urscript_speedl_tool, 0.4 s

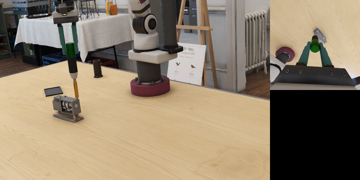R -249 247 1305, 0 100 0, -100 0 -4, 30. Camera 505, -3 30 95, 100 9 0

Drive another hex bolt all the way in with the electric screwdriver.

speedl(in_tool([0.001, 0.000, 0.013, 0.00, 0.00, 0.00]), a=5)
rq_move(255)
